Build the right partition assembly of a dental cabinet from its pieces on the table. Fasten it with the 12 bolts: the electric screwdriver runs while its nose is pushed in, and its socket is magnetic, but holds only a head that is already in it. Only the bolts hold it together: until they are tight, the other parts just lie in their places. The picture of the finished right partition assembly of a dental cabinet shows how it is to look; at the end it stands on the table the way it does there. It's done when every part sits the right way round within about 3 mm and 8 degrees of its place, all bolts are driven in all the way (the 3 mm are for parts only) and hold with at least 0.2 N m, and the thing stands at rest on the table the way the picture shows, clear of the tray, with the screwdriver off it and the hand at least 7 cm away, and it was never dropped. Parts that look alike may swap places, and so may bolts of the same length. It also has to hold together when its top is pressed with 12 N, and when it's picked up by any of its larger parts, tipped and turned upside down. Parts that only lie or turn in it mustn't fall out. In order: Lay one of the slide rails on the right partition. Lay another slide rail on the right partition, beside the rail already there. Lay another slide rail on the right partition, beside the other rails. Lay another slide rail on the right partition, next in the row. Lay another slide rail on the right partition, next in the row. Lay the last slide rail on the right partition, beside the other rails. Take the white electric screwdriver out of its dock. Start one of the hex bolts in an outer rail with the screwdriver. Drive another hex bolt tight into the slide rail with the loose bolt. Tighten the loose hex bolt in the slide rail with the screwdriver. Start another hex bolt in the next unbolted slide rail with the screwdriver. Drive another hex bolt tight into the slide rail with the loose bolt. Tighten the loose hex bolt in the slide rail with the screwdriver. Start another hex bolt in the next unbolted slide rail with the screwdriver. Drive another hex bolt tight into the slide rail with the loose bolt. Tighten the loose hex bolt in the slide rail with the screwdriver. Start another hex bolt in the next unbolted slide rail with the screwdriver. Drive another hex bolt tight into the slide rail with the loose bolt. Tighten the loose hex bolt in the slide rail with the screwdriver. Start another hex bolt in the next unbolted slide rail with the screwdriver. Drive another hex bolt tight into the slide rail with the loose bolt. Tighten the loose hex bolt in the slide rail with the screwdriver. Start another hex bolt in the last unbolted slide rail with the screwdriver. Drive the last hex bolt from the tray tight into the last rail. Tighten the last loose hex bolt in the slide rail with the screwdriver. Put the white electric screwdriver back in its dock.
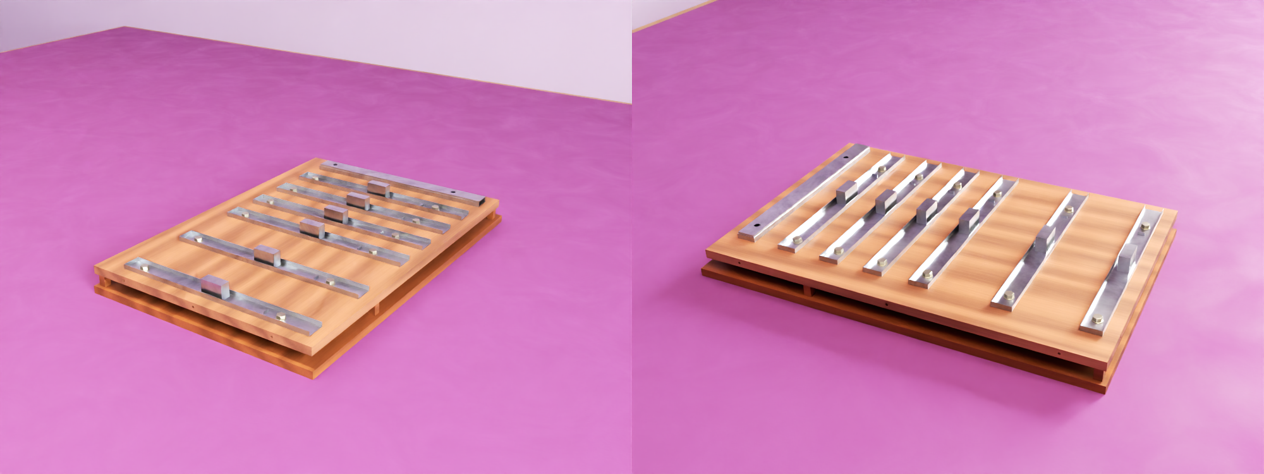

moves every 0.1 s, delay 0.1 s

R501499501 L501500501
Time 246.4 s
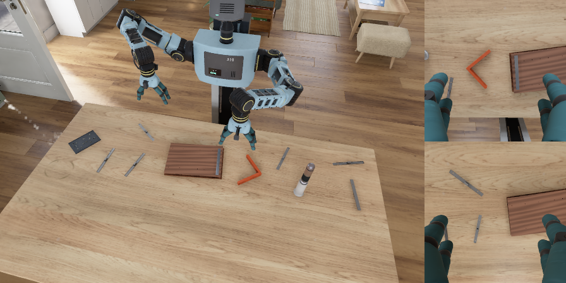C551 R435711490501600500597499477112t519434631i519566631m481566631r481434631e406657560 L530714423501600502403500522112t519566631i519434631m481434631r481566631e583687470

hold
hold
hold
hold
hold
hold
hold
L501499501
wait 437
L498501502501500503500
L492504503502499507500
L483507505504497513500
L474509508507495520500e507512499
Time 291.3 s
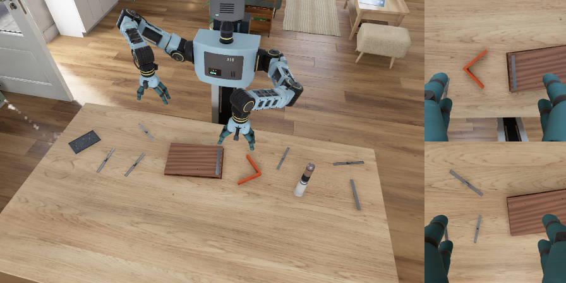C551 R435711490501600500597499477112t519434631i519566631m481566631r481434631e406657560 L528715423496600504402496522112t519566631i519434631m481434631r481566631e583688469

Re500500499 L465509511511492528500
R501500501 L458504514515488535500e515520501
Re501504499 L453496516521483542500e518524502
L452482515527478547500e522525504
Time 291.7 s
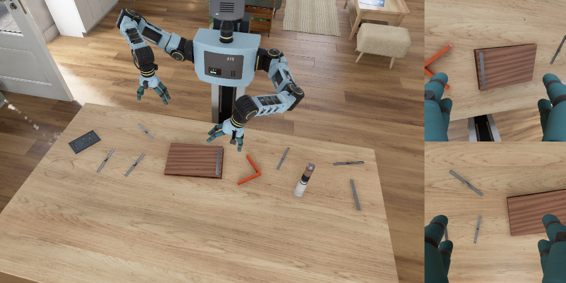C551 R435711490501600500597499477112t519434631i519566631m481566631r481434631e405656560 L515718427465592514407463509112t519566631i519434631m481434631r481566631e585694469

L456468511535473552500e524531506
Re501501499 L465450502544469555500e526534508
L481436488553465557500e528536511
L503428469563463558500e530539515
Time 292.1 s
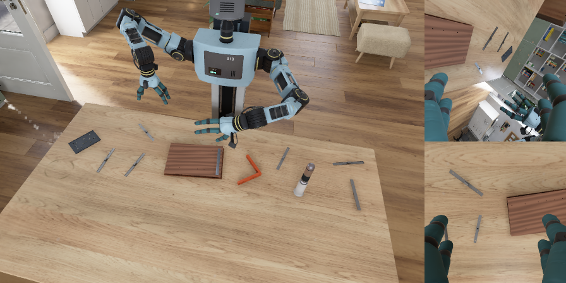C551 R435711490501600500597499477112t519434631i519566631m481566631r481434631e405656560 L498706431416548524446425462112t519566631i519434631m481434631r481566631e593702471

L530428448573462559500e532538519
L558441428581462560500
L584464412588463560500e534536527
L606497405594465561500
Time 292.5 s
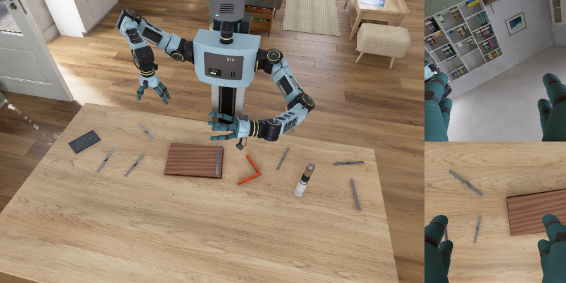C551 R435711490501600500597499477112t519434631i519566631m481566631r481434631e406657560 L506681414403476490516473405112t519566631i519434631m481434631r481566631e603714476

L619536409597467561500
L622575424598468561500
L620605446596467557500e532517536
L620621471589463548500
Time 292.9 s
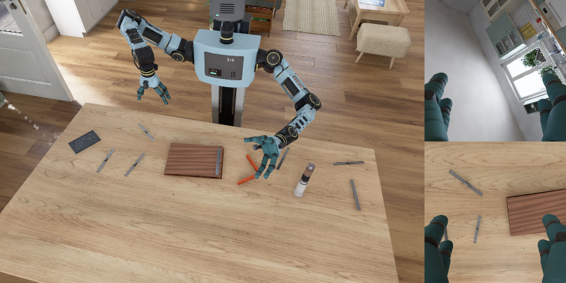C551 R435711490501600500597499477112t519434631i519566631m481566631r481434631e406657560 L544691382443472422526584451112t519566631i519434631m481434631r481566631e615722487

L629619492578457532500e528501530
L647600510566452512500e526492524
L664574527556451496500e523484519
L670549547551453487500e521479515
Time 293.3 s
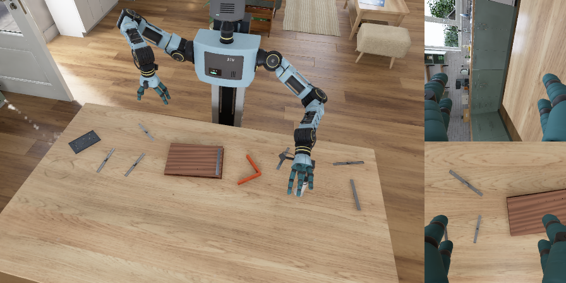C551 R435711490501600500597499477112t519434631i519566631m481566631r481434631e406657560 L591729376488537408494592538112t519566631i519434631m481434631r481566631e626723497

L663529567549458484500e518477513
L648515583550466483500e515478510
L625504589549479482500e511482507
L597499581546493483500e506488504
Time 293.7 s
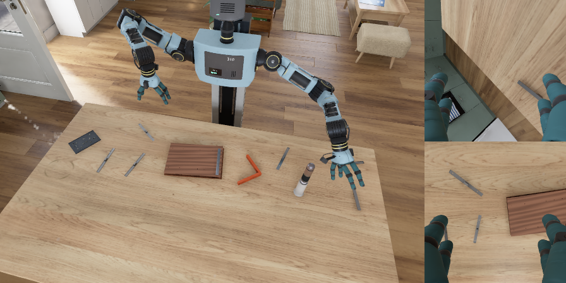C551 R436711490501600500597499477112t519434631i519566631m481566631r481434631e406657560 L645741397533577445483562577112t519566631i519434631m481434631r481566631e633716503

L570498567540505487500e502493501
L550499553534511491500e500496499
L536500543529513494500e500498499
L527501535524513497500
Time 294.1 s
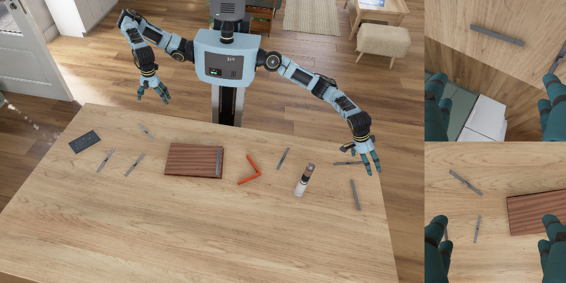C551 R436711490501600500597499477112t519434631i519566631m481566631r481434631e406657560 L669742419543588479494526596112t519566631i519434631m481434631r481566631e636712505

L521500529519512499500e499500498
L515500523515510500500
L510500518511507500500
L506500512507504500500
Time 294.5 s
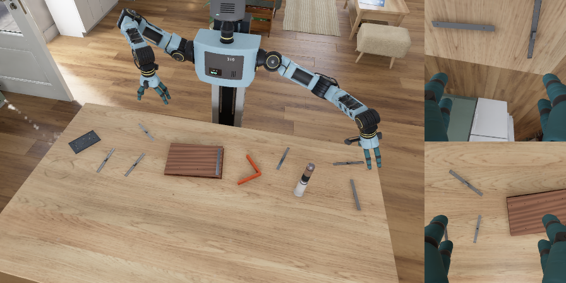C551 R436711490501600500597499477112t519434631i519566631m481566631r481434631e406657560 L676743428542590492508505600112t519566631i519434631m481434631r481566631e636712506

hold
hold
hold
hold
hold
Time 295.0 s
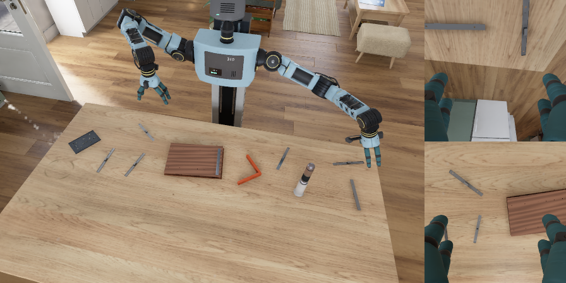C551 R436711490501600500597499477112t519434631i519566631m481566631r481434631e406657560 L677743430542590496510500600112t519566631i519434631m481434631r481566631e636711506

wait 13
R497500501499500500500 L499501501t500493500i500507500m500507500r500493500
R489501497494500501500 L499509501t500488500i500512500m500512500r500488500
R479502492489500502500 L500518502t500488500i500512500m500512500r500488500
R466504486485500503500 L499530502500500499500t500489500i500511500m500511500r500489500
R456506481483500504500 L499540503t500489500i500511500m500511500r500489500
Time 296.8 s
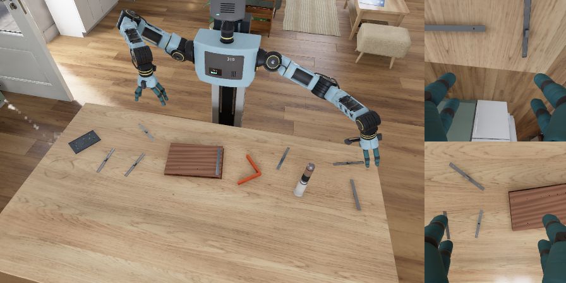C551 R432712488500600493597498477112t519434631i519566631m481566631r481434631e404659562 L677747430542590496510500600093t519554631i519445631m481445631r481555631e636712506

R450509477482500504500 L498547502t500489500i500511500m500511500r500489500
R448511476482500505500 L498550502500501500500t500489500i500511500m500511500r500489500
R448514476482500505500 L498551502t500489500i500511500m500511500r500489500
R451516479482501505500 L499548503t500489500i500511500m500511500r500489500
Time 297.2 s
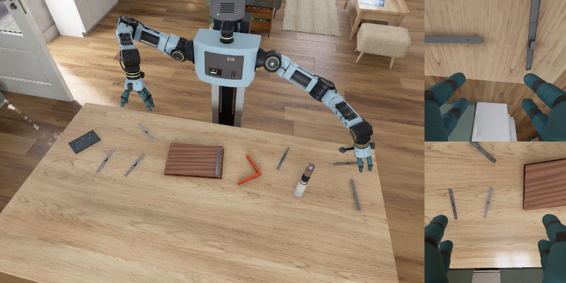C551 R415715480496596473598498478112t519434631i519566631m481566631r481434631e399668567 L677763430543590496510500599067t519541631i519457631m481457631r481543631e635717508

R459517483483501505500 L499540502t500488500i500511500m500511500r500489500
R469516487485501504500 L499529502t500488500i500512500m500512500r500488500
R482511492490500503500 L499517501t500494500i500512500m500512500r500488500
Lt500495500i500506500m500506500r500494500
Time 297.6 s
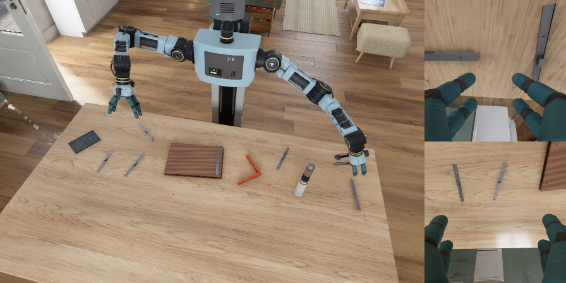C551 R402721473492590457598498478112t519434631i519566631m481566631r481434631e395681570 L676776430543590496511500599041t519527632i519470632m481470632r481530632e633722508

Lt500499499r500498499
Lt500493498i500507498m500507498r500493498
Lt500491497i500513496m500513496r500487496
Lt500490498i500514496m500514496r500486496
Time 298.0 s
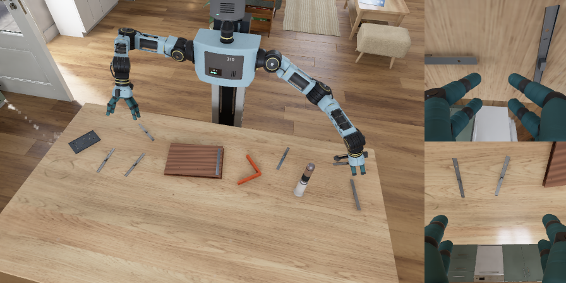C551 R401721473491588454598498478112t519434631i519566631m481566631r481434631e394685571 L676777430543590496511500599029t519522630i519477631m481477631r481523631e633723508

Lt500503501i500498501m500498501r500502501
B504500500
Lt500507502 B515500500
L500500500 B529500500
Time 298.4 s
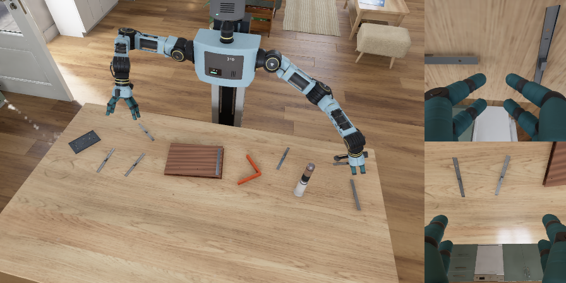C551 R401721472491588454598498478112t519434631i519566631m481566631r481434631e394685571 L676777430543590495511500599025t519521630i519480631m481480631r481520630e633723507

B540501500
B545501500
R499501498 B545500500
L500499502 B539500500
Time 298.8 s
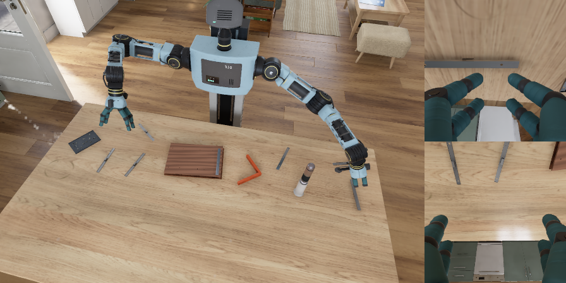C551 R397722453491588454598498478112t519434631i519566631m481566631r481434631e391685555 L672778411543590496511500599029t519523631i519478631m481478631r481522631e630723492

B528501500
B514500500
hold
hold
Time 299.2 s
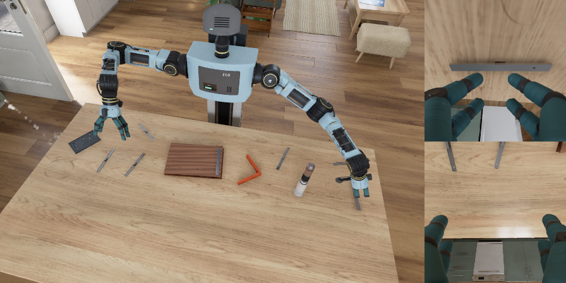C551 R395721443491588454598498478112t519434631i519566631m481566631r481434631e388686543 L670778401543590496511499599029t519523631i519477631m481477631r481522631e627722480

hold
hold
hold
hold
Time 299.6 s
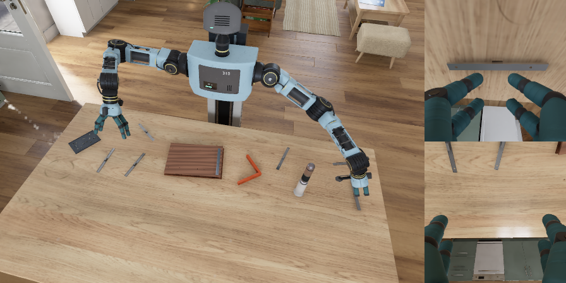C551 R395721444491588454598498478112t519434631i519566631m481566631r481434631e388685543 L670777402543590496511500599029t519523631i519477631m481477631r481523631e627723480

hold
hold
hold
hold
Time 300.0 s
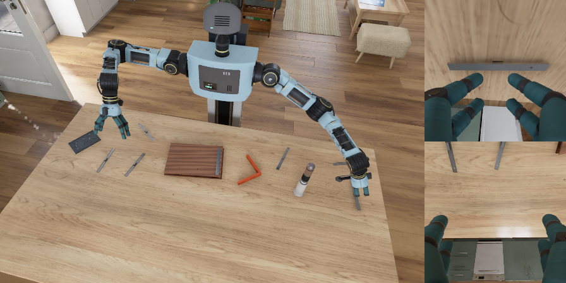C551 R395721444491588454598498478112t519434631i519566631m481566631r481434631e388685543 L670777402543590495511500599029t519523631i519477631m481477631r481523631e627722480

hold
hold
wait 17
L505502501
L514508502
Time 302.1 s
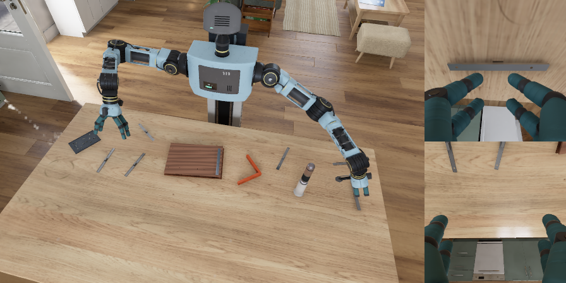C551 R395721444491588454598498478112t519434631i519566631m481566631r481434631e388685543 L670777402543590496511500599029t519523631i519477631m481477631r481523631e627723480

L522514502
L526517502
L521518502
L513517502
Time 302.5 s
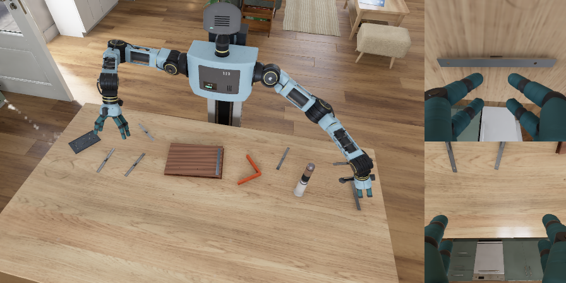C551 R395721444491588454598498478112t519434631i519566631m481566631r481434631e388685543 L676781402542590496511500599029t519523631i519477631m481477631r481523631e625723477

L504514502
L498510501
L495505501
L493501502
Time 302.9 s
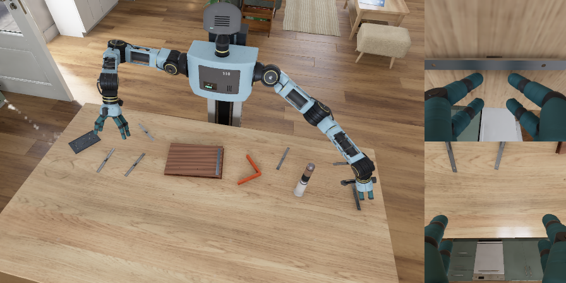C551 R395721444491588454598498478112t519434631i519566631m481566631r481434631e388685543 L679787403543590496511500599029t519523631i519477631m481477631r481523631e623724474

L492498502
L492497502
L492498502
L491498502
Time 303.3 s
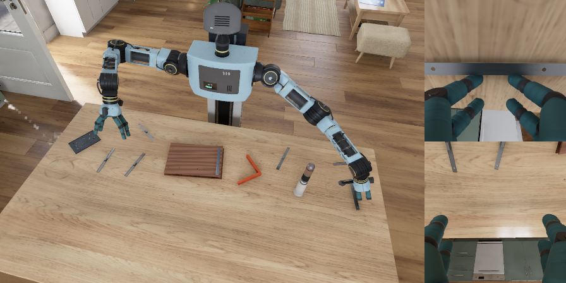C551 R395721444491588454598498478112t519434631i519566631m481566631r481434631e388685543 L677787403543590495511500599029t519523631i519477631m481477631r481523631e624725476

L491499502
L491499502
L491499502
L491499502
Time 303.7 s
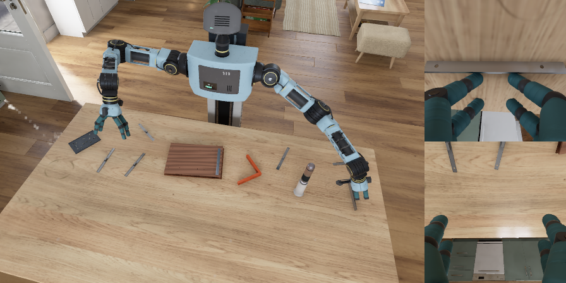C551 R395721444491588454598498478112t519434631i519566631m481566631r481434631e388685543 L674786403543590495511500599029t519523631i519477631m481477631r481523631e625725478

L491499502
L492499502
L492499502
L492499502
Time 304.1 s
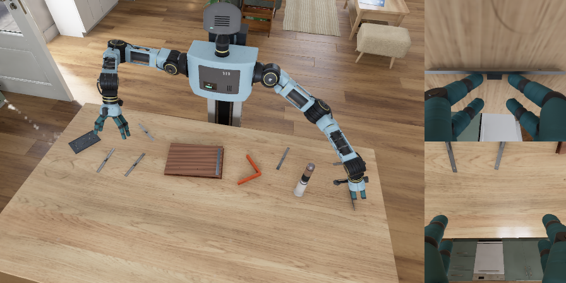C551 R395721444491588454598498478112t519434631i519566631m481566631r481434631e388685543 L671787403543590496511500599029t519523631i519477631m481477631r481523631e625726480

L493499502
L495499502
hold
hold
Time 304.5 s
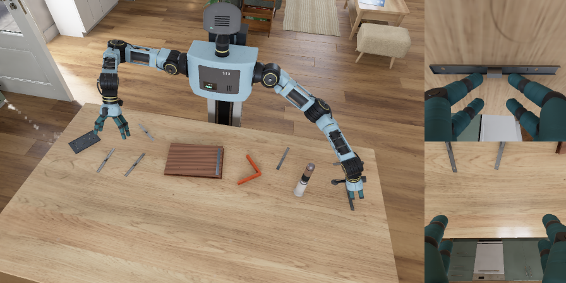C551 R395721444491588454598498478112t519434631i519566631m481566631r481434631e388685543 L669786404543590495511500599029t519523631i519477631m481477631r481523631e626726481

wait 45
L499501500
L499502500
L499503500
L499503501
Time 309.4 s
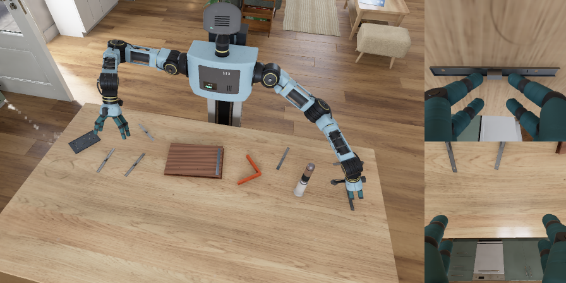C551 R395721444491588454598498478112t519434631i519566631m481566631r481434631e388685543 L668787404543590496511500599029t519523631i519477631m481477631r481523631e626726481

hold
hold
hold
hold
Li500499500
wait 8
Lt500495500i500504500m500505500r500495500
hold
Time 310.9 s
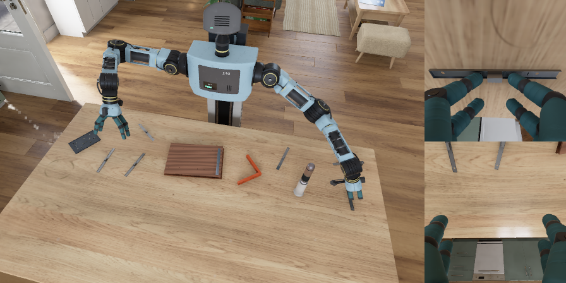C551 R395721444491588454598498478112t519434631i519566631m481566631r481434631e388685543 L668788404543590495511500599029t519523631i519477631m481477631r481523631e625726481

Lt500495500i500505500m500505500
Lt500495500i500505500m500505500r500495500
Lt500495500i500505500m500505500r500495500
Lt500495500i500505500m500505500r500495500
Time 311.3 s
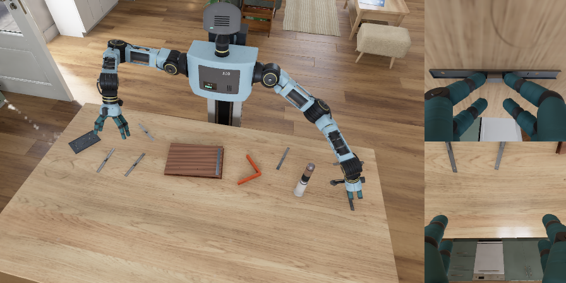C551 R395721444491588454598498478112t519434631i519566631m481566631r481434631e388685543 L668788404543590496511500599020t518517631i519481631m481483631r481518631e625726481

Lt500495500i500505500m500505500r500495500
Lt500500499i500499500m500505500r500495500
Li500500499m500505500r500495500
Lt500501499m500505500r500495500
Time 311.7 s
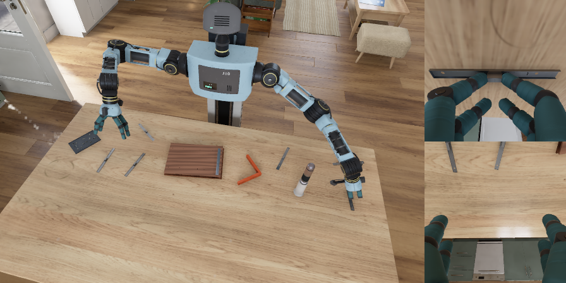C551 R395721444491588454598498478112t519434631i519566631m481566631r481434631e388685543 L668787404543590496511500599015t518515632i519483632m481488631r481512631e625726481

Lm500505500r500495500
Lt500501500i500499500m500505500r500495500
Lt500498499i500503499m500504498r500497498
Lt500495499i500509498m500508496r500493496
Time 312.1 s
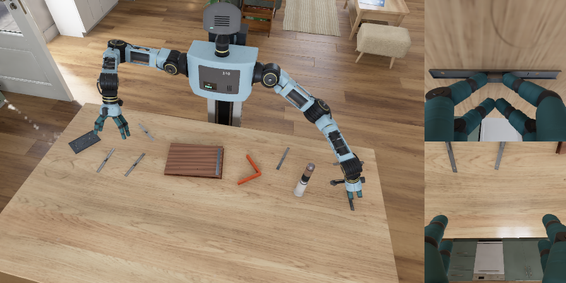C551 R395721444491588454598498478112t519434631i519566631m481566631r481434631e388685543 L668788404543590496511500599016t518516631i519483630m481493632r481507632e625726481

Lt500494498i500509497m500509495r500492495
Li500509497
Lt500494498r500492496
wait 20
Li500509497
hold
hold
hold
hold
hold
hold
hold
hold
hold
hold
L500498501
L500493501
L500488501
L500485501
